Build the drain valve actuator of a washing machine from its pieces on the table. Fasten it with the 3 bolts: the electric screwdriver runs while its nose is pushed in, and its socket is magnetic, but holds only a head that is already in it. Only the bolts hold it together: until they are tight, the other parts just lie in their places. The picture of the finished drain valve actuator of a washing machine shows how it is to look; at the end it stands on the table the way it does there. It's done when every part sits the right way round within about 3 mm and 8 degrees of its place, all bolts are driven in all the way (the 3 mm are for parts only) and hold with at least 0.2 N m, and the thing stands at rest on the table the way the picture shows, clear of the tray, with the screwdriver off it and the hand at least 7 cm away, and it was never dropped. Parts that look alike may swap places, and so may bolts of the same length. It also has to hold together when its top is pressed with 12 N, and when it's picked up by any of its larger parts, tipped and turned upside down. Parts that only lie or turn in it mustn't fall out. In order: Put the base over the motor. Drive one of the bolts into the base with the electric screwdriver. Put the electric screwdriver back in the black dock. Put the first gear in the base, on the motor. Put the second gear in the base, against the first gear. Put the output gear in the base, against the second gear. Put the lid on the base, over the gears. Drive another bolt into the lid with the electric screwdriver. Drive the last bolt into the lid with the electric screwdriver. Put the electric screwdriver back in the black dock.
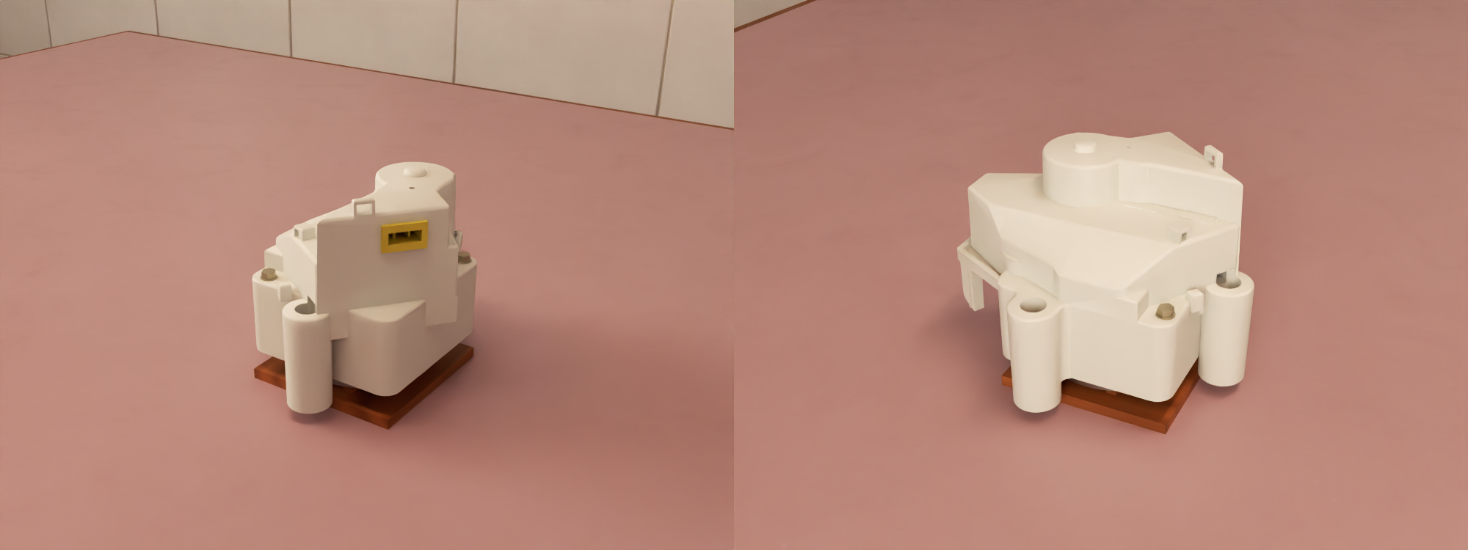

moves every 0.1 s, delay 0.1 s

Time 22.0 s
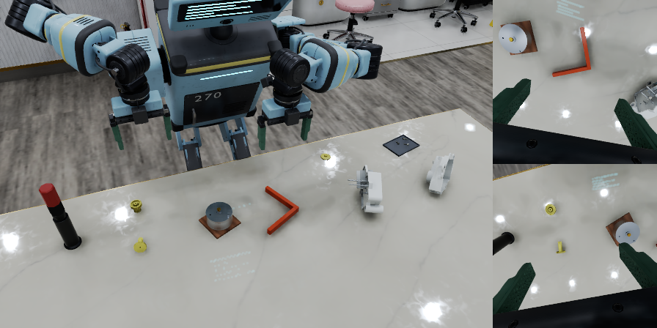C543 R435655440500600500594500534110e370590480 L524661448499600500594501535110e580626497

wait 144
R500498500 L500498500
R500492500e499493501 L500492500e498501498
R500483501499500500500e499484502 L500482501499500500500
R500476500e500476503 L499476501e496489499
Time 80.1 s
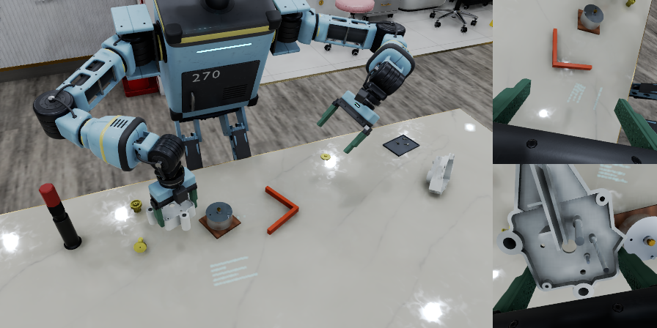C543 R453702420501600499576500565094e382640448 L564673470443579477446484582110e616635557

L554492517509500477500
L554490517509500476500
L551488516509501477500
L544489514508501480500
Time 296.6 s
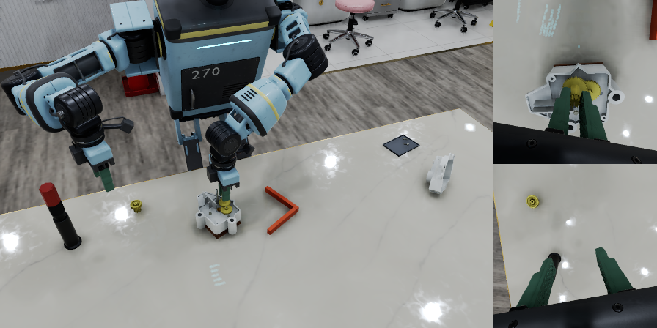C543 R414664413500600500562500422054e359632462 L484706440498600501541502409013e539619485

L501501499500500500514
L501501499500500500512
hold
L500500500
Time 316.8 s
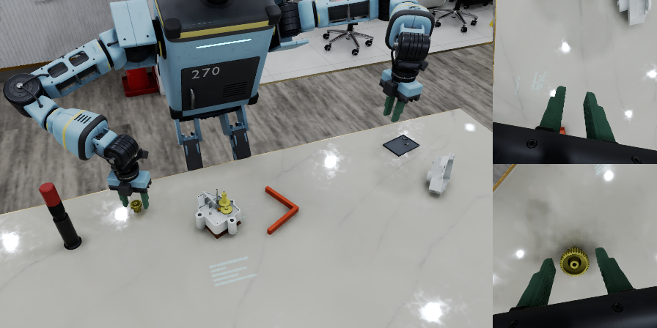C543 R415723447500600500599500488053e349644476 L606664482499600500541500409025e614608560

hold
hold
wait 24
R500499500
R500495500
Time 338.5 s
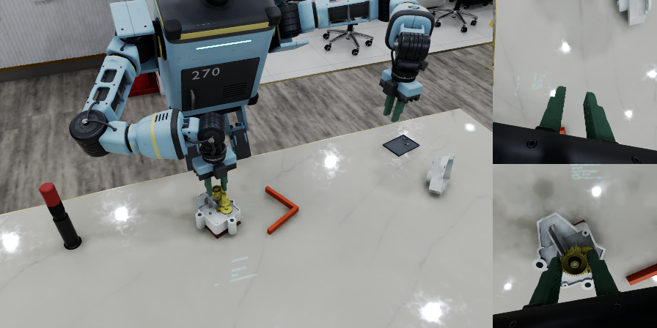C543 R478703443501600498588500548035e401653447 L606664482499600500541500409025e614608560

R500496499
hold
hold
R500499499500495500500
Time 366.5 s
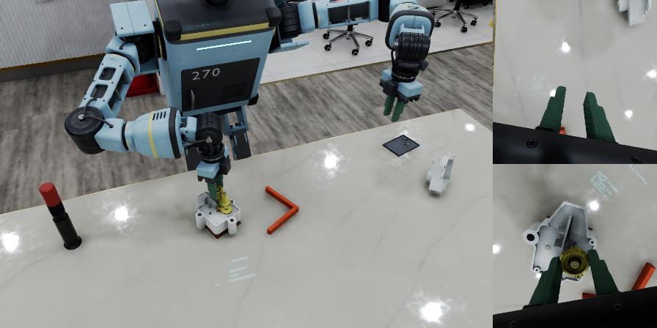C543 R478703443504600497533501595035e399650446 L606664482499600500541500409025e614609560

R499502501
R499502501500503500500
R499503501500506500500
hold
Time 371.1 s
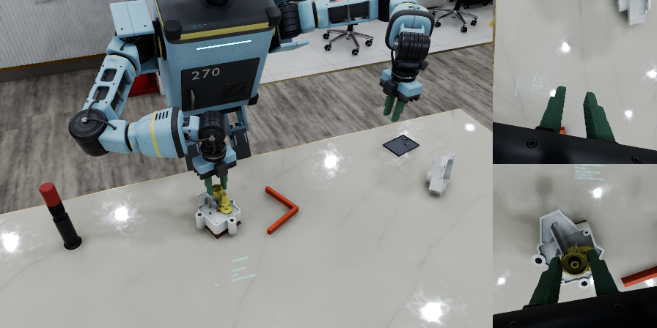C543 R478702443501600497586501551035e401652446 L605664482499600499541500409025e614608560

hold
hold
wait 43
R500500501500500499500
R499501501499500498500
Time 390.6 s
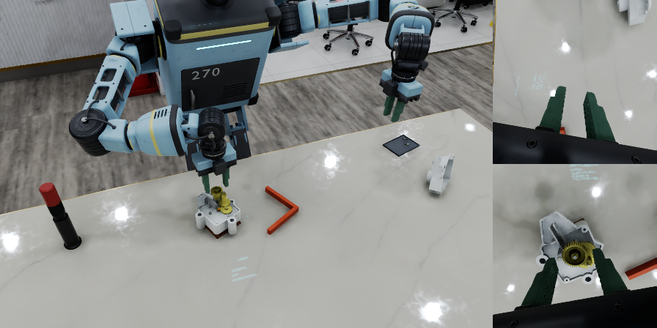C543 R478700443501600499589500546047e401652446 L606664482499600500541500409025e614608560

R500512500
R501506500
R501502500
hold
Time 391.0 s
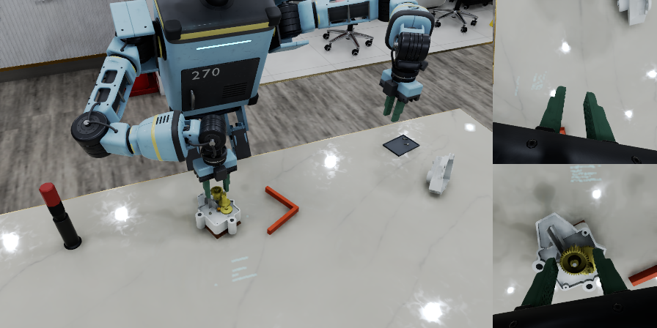C543 R479704442500600500589500546047e402654447 L605664482499600500541500409025e614608560

R500500500500500500478
hold
hold
hold
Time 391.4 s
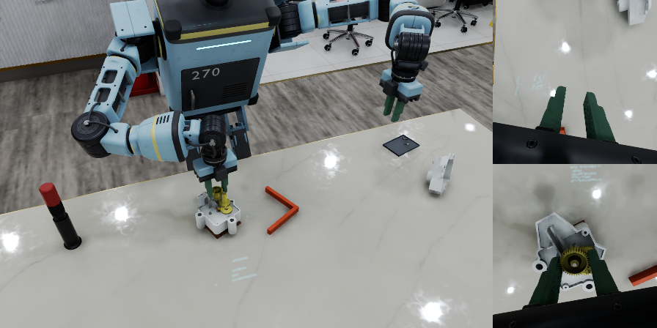C543 R479704442500600500589500546035e402654447 L605664482499600500541500409025e614608560

hold
hold
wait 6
R500499500
R500496500
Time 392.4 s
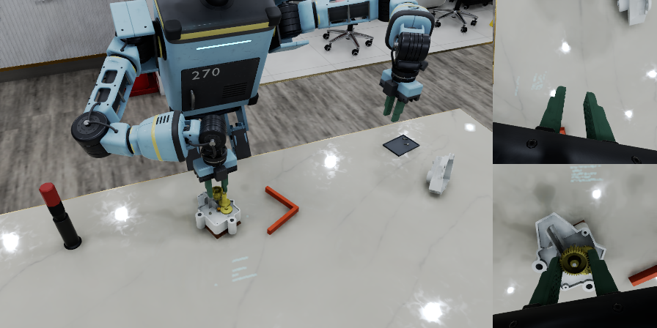C543 R479704442500600500589500546034e402654447 L606664482499600500541500409025e614608560

R501494500
R501494500
hold
hold
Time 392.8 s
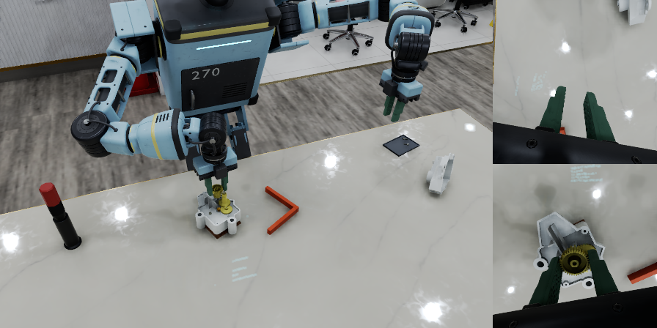C543 R479702442500600500589500546034e402654446 L605664482499600500541500409025e614608560

hold
R501499500
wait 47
R500501500499500499500
R499501501499501498500
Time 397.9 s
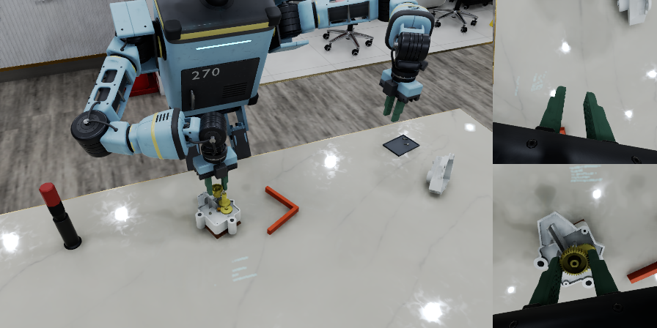C543 R479701442500600499589500546034e402653446 L605664482499600500541500409025e614608560

R499502501
R500503501
R500504501
hold
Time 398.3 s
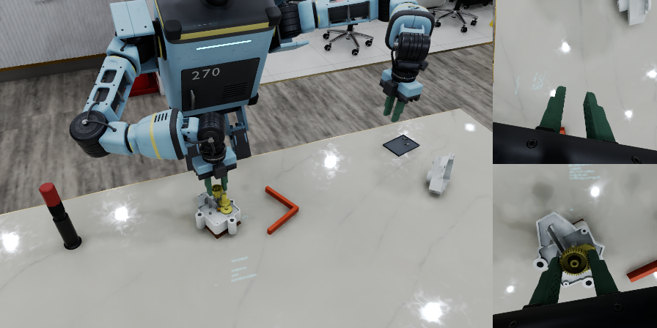C543 R479702443502600499589499545034e401654447 L606664482499600500541500409025e614608560

R500503501
R499503501
R499503501
hold
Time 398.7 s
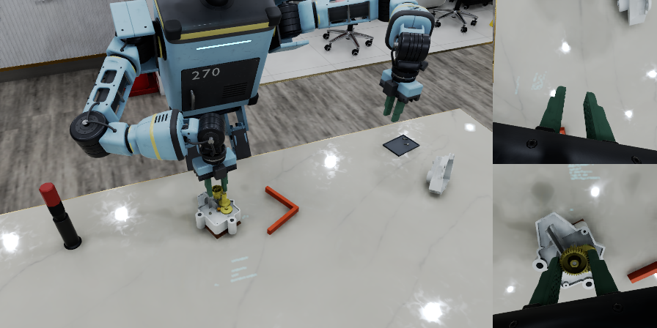C543 R479703443502600499589499545034e401654447 L606664482499600500541500409025e614608560

hold
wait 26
R500502500
hold
R500503500e499498499
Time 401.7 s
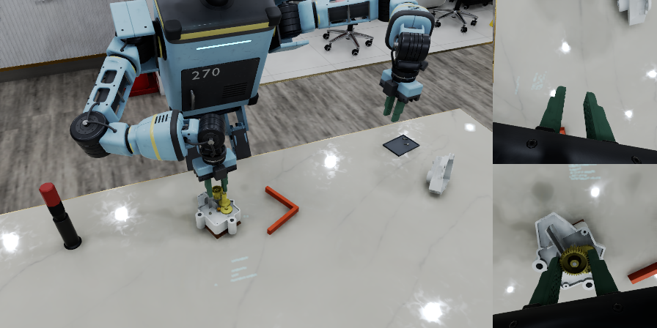C543 R479703443502600499589499545034e401655447 L605664482499600500541500409025e614608560

R500503500
R500503500
R500504500
hold
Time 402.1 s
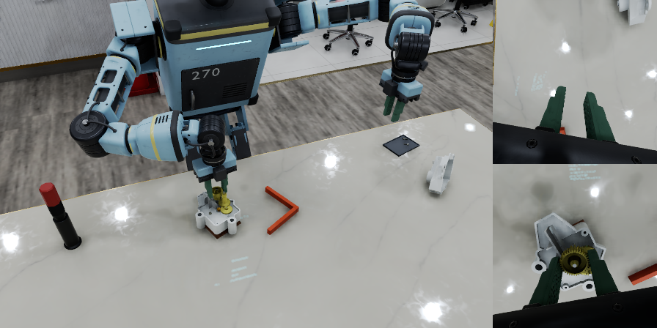C543 R479704443502600499589499545034e401654447 L605664482499600500541500409025e614608560

hold
hold
R500502500500500500514
R500502500500500500512
R500501500
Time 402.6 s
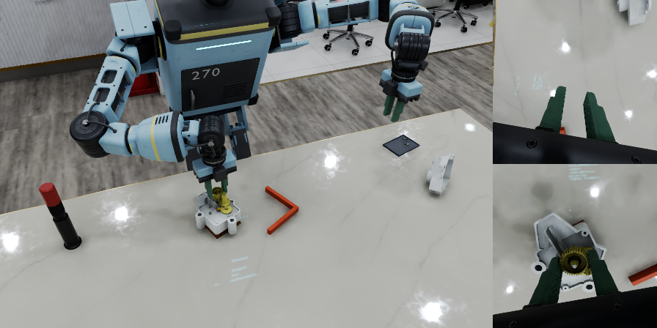C543 R479705443502600499589499546039e401654447 L605664482499600500541500409025e614608560

hold
R500499500
R500496500
R500490500
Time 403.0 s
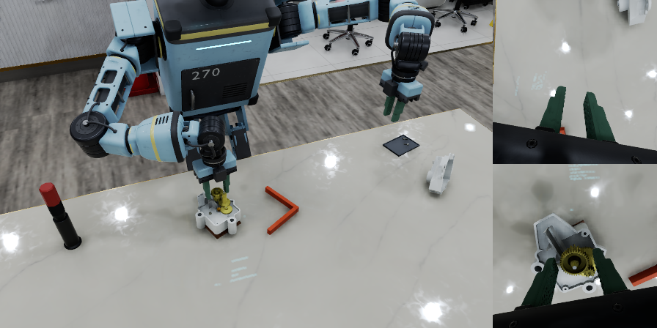C543 R479705443502600499589499545046e401654447 L606664482499600500541500409025e614608560

R499482500
R499478500
R500480500
R500486500
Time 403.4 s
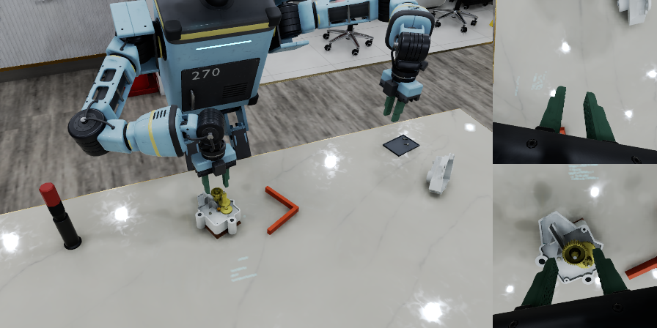C543 R478698443502600499589499545046e401652446 L606664482499600500541500409025e614608560

R500493500
hold
hold
hold
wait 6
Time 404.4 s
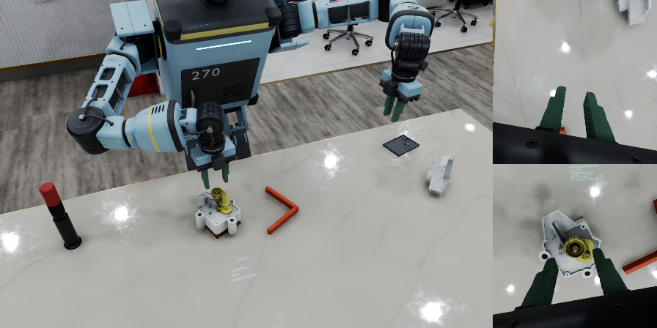C543 R478694443502600499589499545046e401650445 L606664482499600500541500409025e614608560

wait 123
R499499500 L502501500500499500491
R494497498 L506503499499498499500
R488494494 L513507498498496498500
R479490490 L521512496497493498500
R471486486 L529518495496491497500
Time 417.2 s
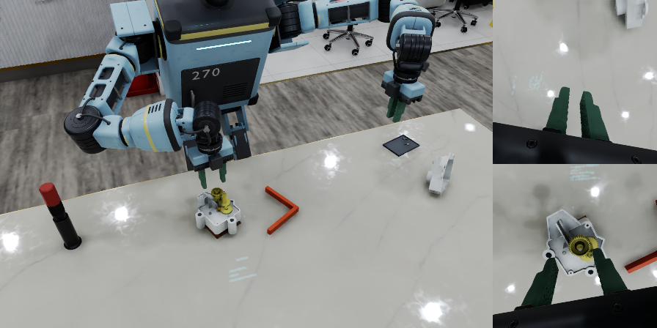C543 R476693441502600499589499545046e398649446 L608666482501600498544498410016e614609560

R464482482 L537523494495488496500
R460481481e466483508 L542526493494486496500
R458481480501500501500 L544527493493486496500
R458481480 L544527493493487495500
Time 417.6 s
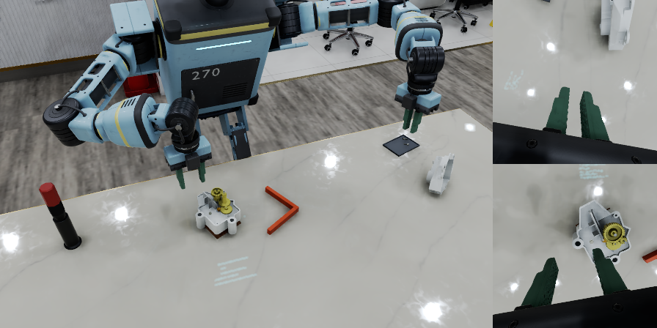C543 R461686434502600499589499545046e385644448 L624675479506599492559490420016e615613561

R458480480 L543525492492486495500
R457480481 L540523491492487496500e500506493
R457482481 L536521493493489497500
R456483481 L529517495494491498500
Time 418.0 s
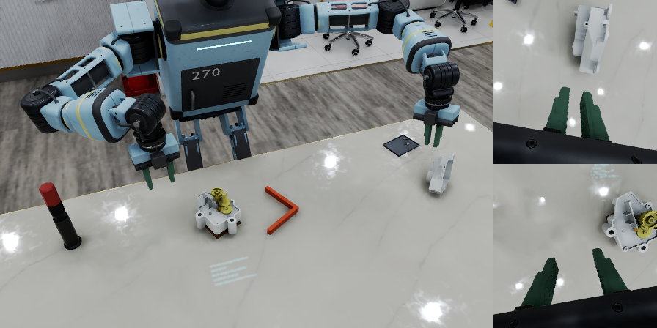C543 R442677425501600500589499546046e371638454 L643687477515597484573478435016e615618559

R456483481 L521512496496493498500
R459481482500500501500 L513505496497496499500
R464483484 L506503498
R471486487
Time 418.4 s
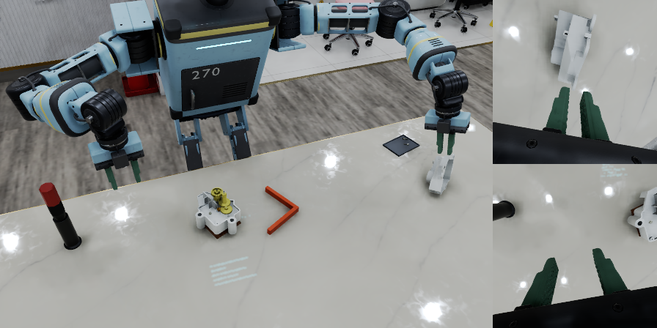C543 R423669417501600500589499546046e362634460 L653692475519596479578472444016e615620556

R479490491 L500500500500500499500
R487494495
hold
R499499499
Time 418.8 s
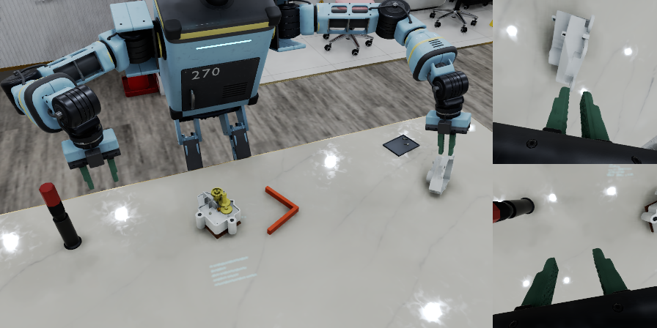C543 R413664412501600500589499546046e359632462 L653692475520596479578471445016e615620556

hold
hold
hold
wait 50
L500504498
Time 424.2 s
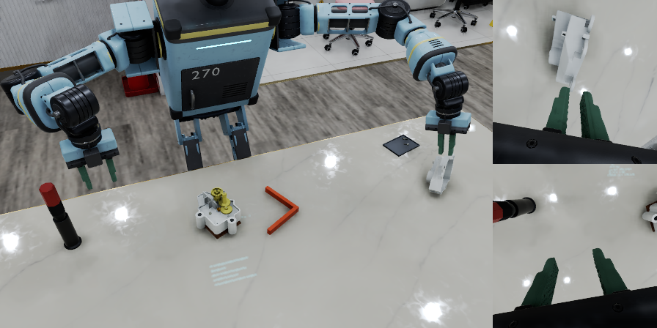C543 R413664412500600500589500546046e359632462 L653692475520596479578471445016e615620556

L499509496501502500500
L499517493501504500500
L500523492501504500500
L501523493501503500500
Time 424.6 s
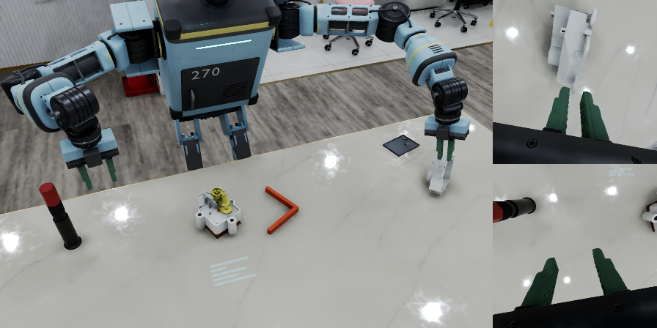C543 R413664412500600500589500546046e359632462 L653698473519596479576472442016e615621553

L502519494
L502513496
L501507498500500500500
L500503499
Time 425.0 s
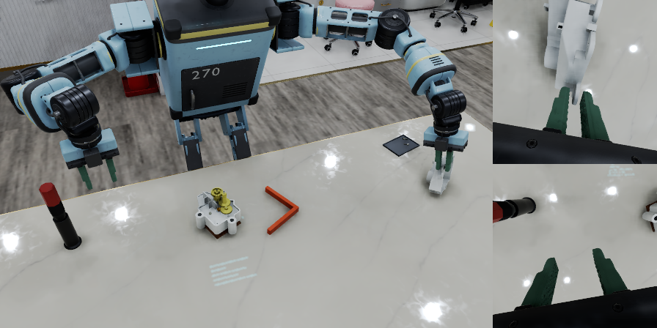C543 R413664412500600500589500546046e359632462 L653705471519596480575473440016e614625548

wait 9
L500500500500500500484
hold
hold
hold
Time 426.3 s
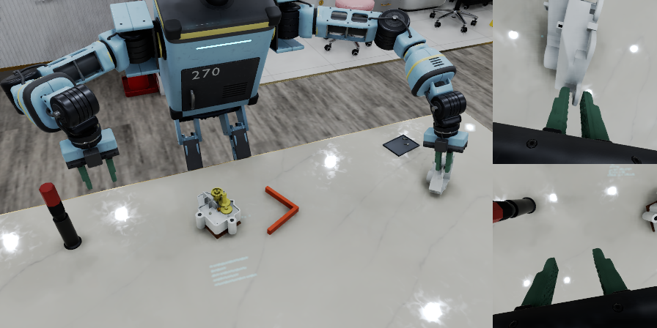C543 R413664412500600500589500546046e359632462 L653705470519596480575473440016e614625548

hold
hold
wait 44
R502501501500499501515 L501498500
R507501504499497502500 L501495501
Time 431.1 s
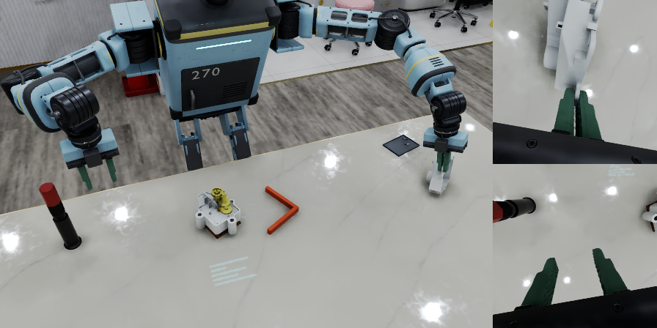C543 R413664412500600500589500546046e359632462 L653705470519596480575473440004e614625548

R513501508498494503500 L500490501
R521501513496489505500e507498494 L497484500501500501500
R529501518494484507500 L492481498502500502500
R536501523493480508500e515494487 L482480496503501504500
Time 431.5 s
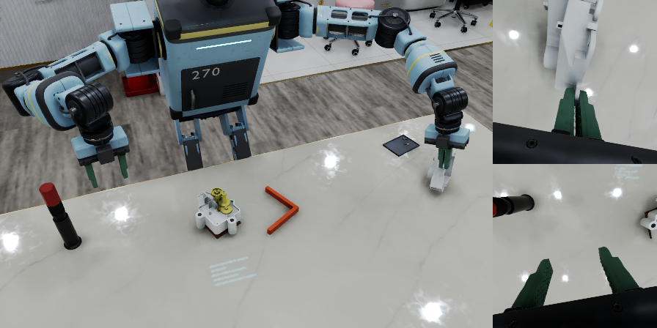C543 R419665416496600496584506554061e361632461 L653701471518596480575474440004e614624549

R540502525492479508500e519490485 L471484495504501506500e498489496
R544501525492478507500e524484483 L459486492506501508500
R546501525492477506500e528481481 L450489489507502510500
R544503524492478506500e531480482 L446494489508502511500e494495482
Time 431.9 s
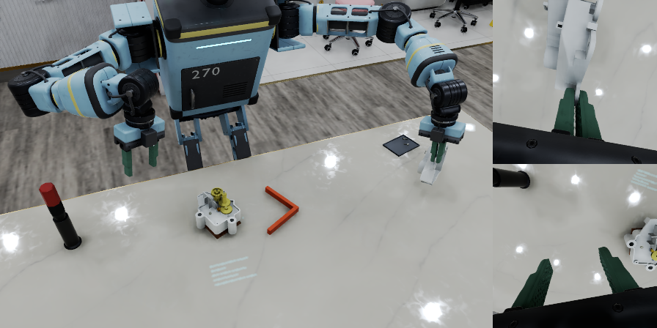C543 R436665426488597481561523576061e370627454 L641693468509599486577484438004e613619547

R545501525491477505500e536483482 L445493489508502511500
R546499525491477503500e539480484 L446491488508502511500
R545503527492478503500e542485486 L446497491509501511500e490497476
R547499526491477501500 L446490488508501511500
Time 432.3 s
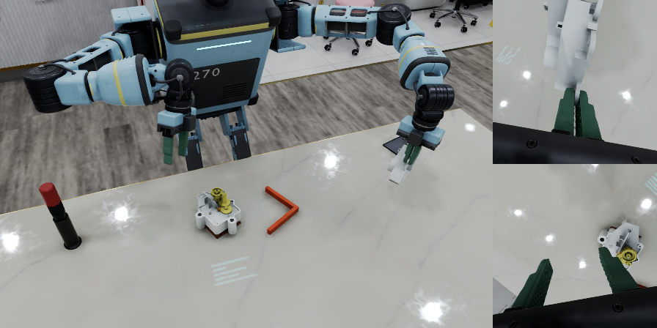C543 R456666438489593464530537588061e385619446 L617692463493600498576504435004e611618539

R546501525491477500500 L447492489508502511500
R545504524492478500500e545497492 L446497491508502512500
R547500524491477499500 L447490488507501512500e487501476
R549501526491477498500 L447490489508502511500
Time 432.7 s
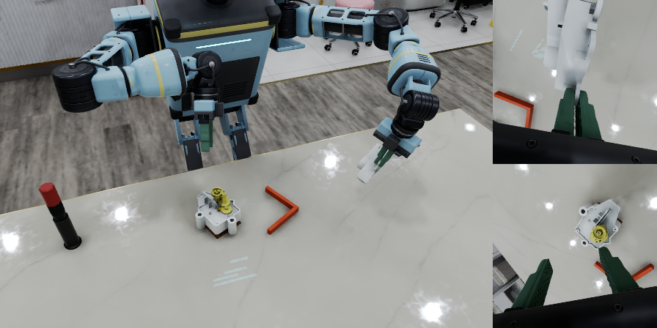C543 R476667449503587450500550587061e405616442 L594688458476597510572524435004e606617528

R549500526492478497500 L446489488507502511500
R548500526492478496500e540497503 L445492488508501511500
R546500526493479495500 L446493488508501512500
R540500524494481495500 L446492489507502512500
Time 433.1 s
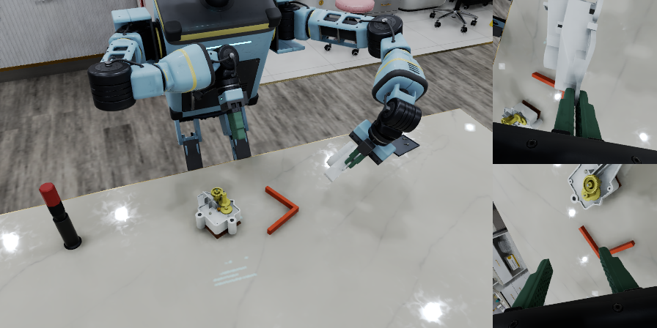C543 R497667461525579444474561575061e425615442 L570684453460589521565544437004e598618516

R532501520495485496500 L447492490507502511500
R522500515497489497500 L447489488507501511500
R513500509498494498500 L450490487507501511500
R506500503499497499500 L456491489507501510500
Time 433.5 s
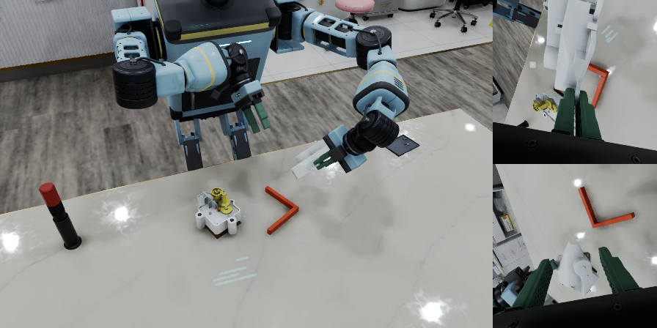C543 R512667470542573446461568562061e436615444 L546680447446578531554560442004e588622505

L465493491506501508500
L476495494503501506500
L486497497502500503500
L494499499
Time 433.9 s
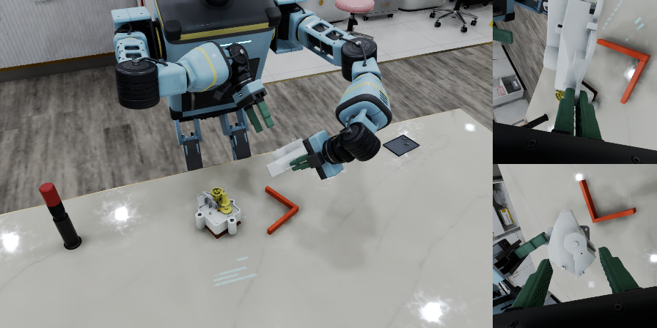C543 R513667470544572446460569560061e437616445 L531677443438568538545571446004e578626497

hold
hold
hold
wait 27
R500502499
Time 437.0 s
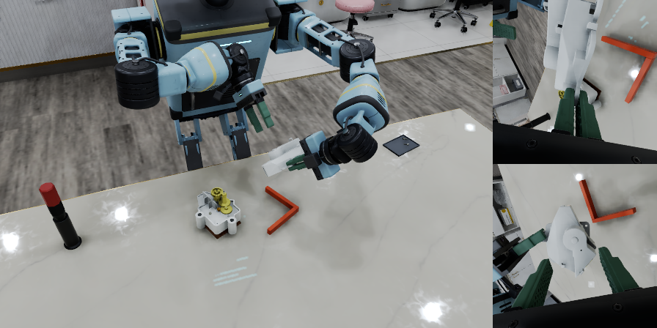C543 R513667470544572446460569560061e437616445 L529677443437568539545572447004e577627497

R502505496
R505509492501499501500
R508515488
R511520485500499501500e500508499
